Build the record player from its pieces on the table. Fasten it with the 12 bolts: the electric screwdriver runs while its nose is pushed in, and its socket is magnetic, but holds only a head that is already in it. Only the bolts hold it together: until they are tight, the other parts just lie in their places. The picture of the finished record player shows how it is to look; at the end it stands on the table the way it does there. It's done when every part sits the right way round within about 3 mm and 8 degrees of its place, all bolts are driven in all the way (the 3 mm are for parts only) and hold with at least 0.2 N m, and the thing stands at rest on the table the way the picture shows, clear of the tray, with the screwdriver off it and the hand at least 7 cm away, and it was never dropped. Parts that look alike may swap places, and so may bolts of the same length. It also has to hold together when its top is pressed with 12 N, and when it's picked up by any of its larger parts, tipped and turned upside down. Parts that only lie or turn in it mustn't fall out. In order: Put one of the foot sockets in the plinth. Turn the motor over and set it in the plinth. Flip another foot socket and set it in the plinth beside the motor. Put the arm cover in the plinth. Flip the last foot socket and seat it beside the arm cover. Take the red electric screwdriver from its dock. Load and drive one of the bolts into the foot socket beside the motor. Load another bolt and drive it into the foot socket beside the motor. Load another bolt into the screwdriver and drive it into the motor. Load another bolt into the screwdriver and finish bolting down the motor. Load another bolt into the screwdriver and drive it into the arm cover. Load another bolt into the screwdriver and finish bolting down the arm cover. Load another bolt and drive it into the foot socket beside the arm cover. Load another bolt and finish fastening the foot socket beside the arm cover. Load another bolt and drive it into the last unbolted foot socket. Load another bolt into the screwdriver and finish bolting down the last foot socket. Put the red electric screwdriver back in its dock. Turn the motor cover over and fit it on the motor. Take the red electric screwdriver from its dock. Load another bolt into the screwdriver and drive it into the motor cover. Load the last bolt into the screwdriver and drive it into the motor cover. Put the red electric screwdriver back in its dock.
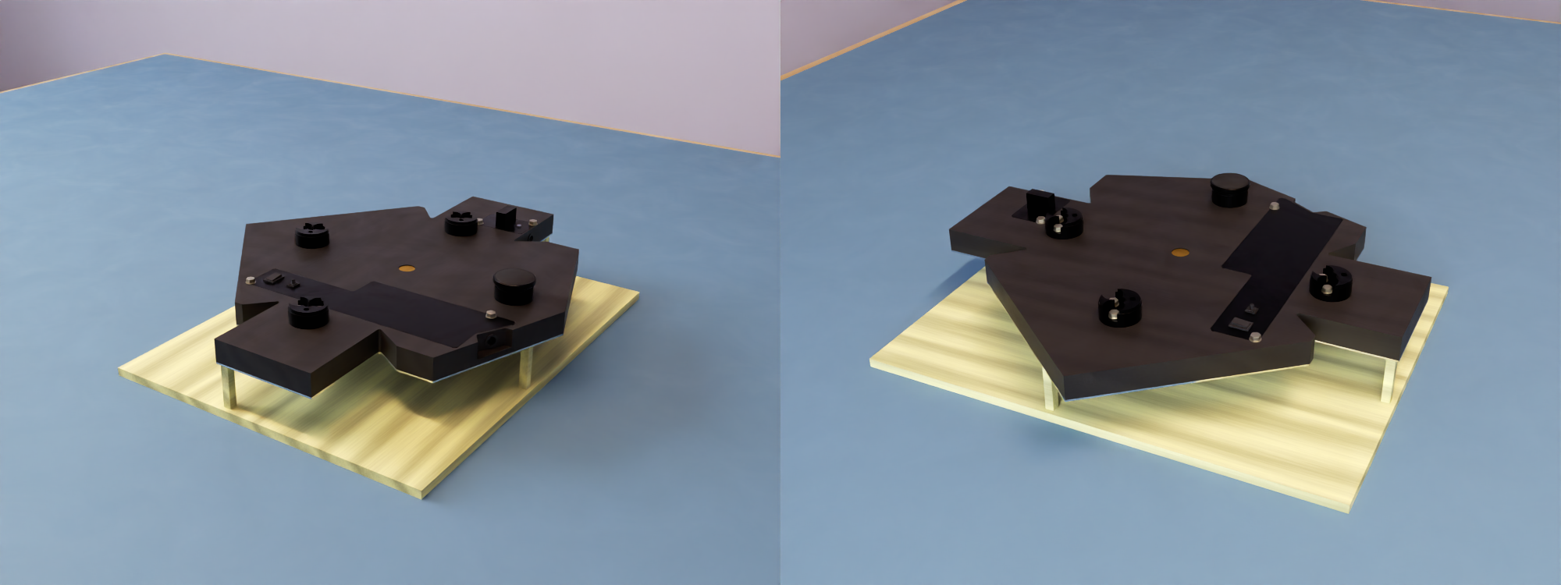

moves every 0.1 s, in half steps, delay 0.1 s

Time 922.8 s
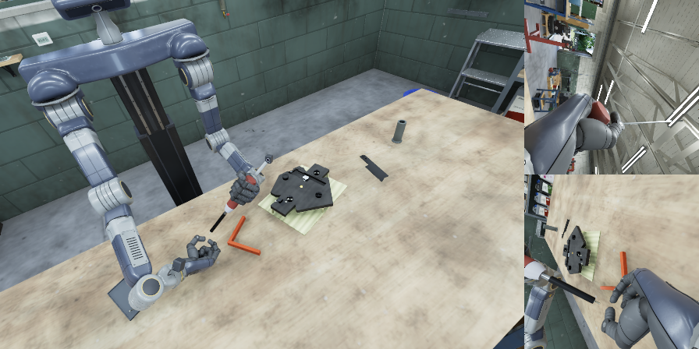C543 R432670361502510600572569492001t518535606i518558608m507544568r490540559l478540554e370622373 L464616374452420464447494584000t536437603i520465572m506466570r491469565l478470563e428655478

R513496490481498497500m499500506r500500503l500499502 L551500531508494485500
R525494506471496496500m499501503r500500502l500500502 L562502539511492478500
R530492528467494497500m500500502r500500502 L563504543511492478500
R530490542467494497500m500500501r500500502l501500502 L557504542509492480500
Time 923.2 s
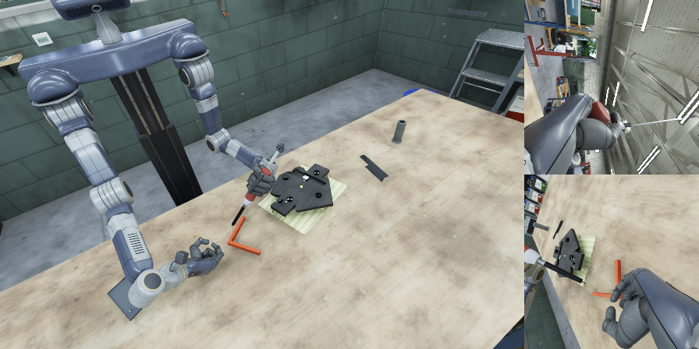C543 R437670362499529596574564481001t517536606i518559608m506543573r490540563l478539557e371628379 L476618381444431455442495581000t536437603i520465572m506466570r491469565l478470563e430655476

R531490548467496497500r500500502l501500502 L554506540509492480500
R541488557459494494500r500500502e489544550 L565510543513492476500m499488488
R553488571447492494500 L578514549516490471500i501491485
R559486584442492492500 L585514554518488469500
